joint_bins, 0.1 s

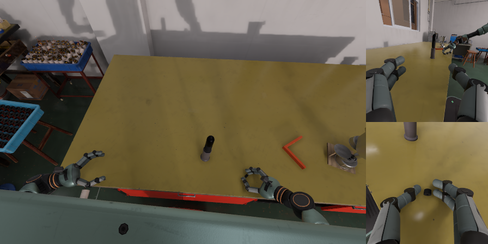R joints -31 29 94 87 -37 -10, 347 -272 23, 55 54 -64, 80 -57 20, 23, tips 0 -21 146, 12 19 146, -12 20 147. L joints -20 41 57 144 -94 -43, 295 363 142, 42 -91 3, -91 -42 0, 89, tips 0 54 146, 12 -53 147, -12 -52 147. Torso joints 811. Base. Camera 120 7 799, 54 5 -84, 10 -100 0

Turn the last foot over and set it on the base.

131 125 137 91 114 157 47 128 128 128 128 128 128 128 128 128 128 128 128 128 128 128 181 128 128 128 128 128 128 128 128 128 128 128 128 128
